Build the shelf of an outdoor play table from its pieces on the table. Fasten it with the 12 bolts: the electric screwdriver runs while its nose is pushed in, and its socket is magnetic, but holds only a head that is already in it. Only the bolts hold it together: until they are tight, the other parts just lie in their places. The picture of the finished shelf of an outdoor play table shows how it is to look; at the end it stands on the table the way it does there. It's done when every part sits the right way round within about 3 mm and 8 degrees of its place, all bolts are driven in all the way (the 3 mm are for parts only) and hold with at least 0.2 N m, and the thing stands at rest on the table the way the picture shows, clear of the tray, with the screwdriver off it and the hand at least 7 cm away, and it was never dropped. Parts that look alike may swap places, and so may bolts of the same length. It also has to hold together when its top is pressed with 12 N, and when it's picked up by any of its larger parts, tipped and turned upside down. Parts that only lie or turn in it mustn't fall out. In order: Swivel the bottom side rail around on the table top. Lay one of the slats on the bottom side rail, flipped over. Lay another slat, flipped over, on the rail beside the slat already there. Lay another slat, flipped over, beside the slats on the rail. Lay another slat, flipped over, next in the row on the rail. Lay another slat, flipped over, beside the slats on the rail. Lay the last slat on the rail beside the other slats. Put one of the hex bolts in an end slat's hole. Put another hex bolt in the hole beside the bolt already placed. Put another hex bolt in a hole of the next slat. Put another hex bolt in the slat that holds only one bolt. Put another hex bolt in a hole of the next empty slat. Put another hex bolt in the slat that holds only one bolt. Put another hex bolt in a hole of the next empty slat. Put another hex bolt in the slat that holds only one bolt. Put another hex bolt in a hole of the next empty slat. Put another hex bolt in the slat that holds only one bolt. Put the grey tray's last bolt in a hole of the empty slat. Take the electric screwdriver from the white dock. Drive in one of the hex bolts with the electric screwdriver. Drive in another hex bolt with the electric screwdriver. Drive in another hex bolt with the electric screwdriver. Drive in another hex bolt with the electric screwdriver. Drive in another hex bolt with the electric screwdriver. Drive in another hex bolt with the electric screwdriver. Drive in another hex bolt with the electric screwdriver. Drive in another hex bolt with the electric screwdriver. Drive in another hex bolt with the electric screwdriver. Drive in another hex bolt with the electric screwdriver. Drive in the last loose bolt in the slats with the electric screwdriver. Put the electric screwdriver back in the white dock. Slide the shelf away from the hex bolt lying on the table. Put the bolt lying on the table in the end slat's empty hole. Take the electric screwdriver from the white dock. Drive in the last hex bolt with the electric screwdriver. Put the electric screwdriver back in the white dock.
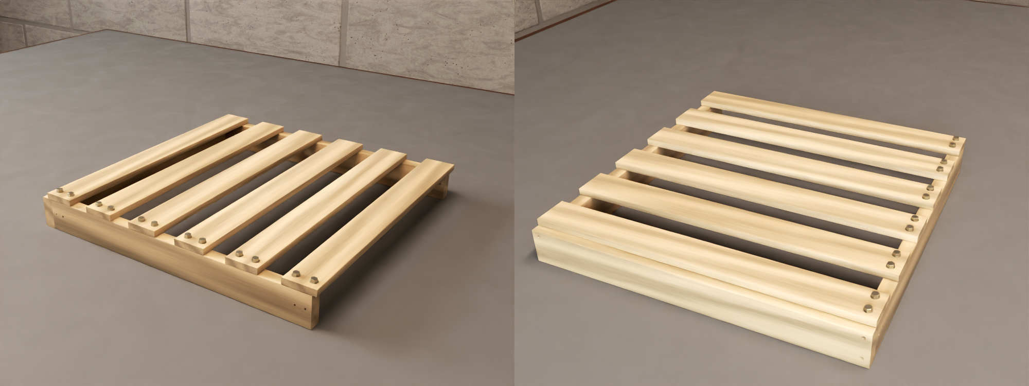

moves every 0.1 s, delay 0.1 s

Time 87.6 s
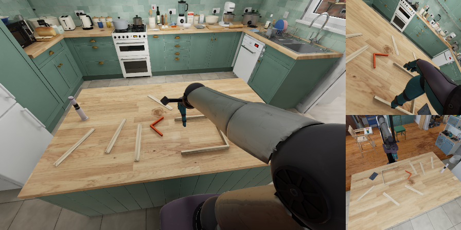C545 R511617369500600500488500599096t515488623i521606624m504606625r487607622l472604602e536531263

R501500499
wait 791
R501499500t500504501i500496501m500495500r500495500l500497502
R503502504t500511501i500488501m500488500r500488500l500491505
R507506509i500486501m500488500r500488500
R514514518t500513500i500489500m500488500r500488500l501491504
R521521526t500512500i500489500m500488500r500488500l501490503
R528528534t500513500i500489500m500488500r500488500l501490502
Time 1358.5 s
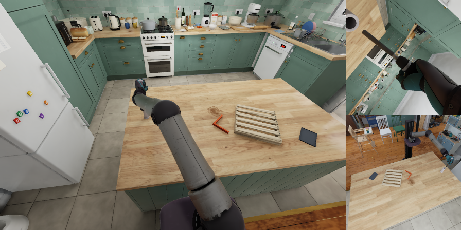C544 R457627463553509584415508552000t535563603i521538567m505537568r491533563l479532561e497579337

Ri501510491 B500479500
B500475500
Rm500508488 B500470501
Ri500510492 B500466501
B500461500
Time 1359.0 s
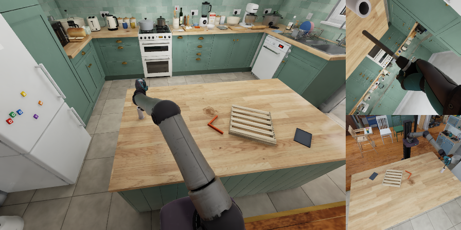C544 R457628461552509585415508551000t535563603i520538567m505537568r491533563l479532561e497580335

B500457500
B500453501
Rr499510489l500507486 B501450501
B501446500
R501499499m501508488 B500442500
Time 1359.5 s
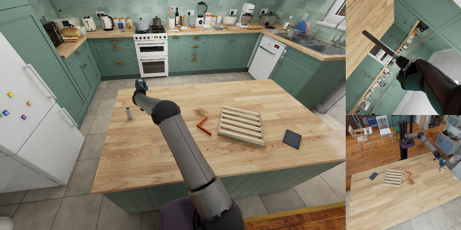C545 R458636458553509585415508552000t535563603i520538567m505537568r491533563l479532561e498588332

B500439501
Ri501510491 B500436501
B500434501
B500431501
B501429501
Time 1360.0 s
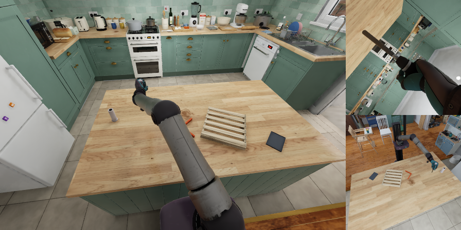C545 R461632458552509585414508551000t535563603i520538567m506537568r491533563l479531561e505583333

B501428500
B500426500
Rm500508489 B500425501
B500424501
B500424501
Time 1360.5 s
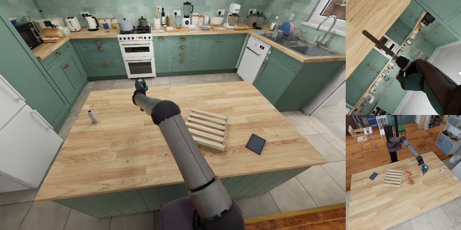C546 R458632461552509585415508552000t535563603i520538567m506537568r491533563l479531561e498584335

B500424501
B501424501
Ri502510492m499508488 B501424501
B500425501
B500426500
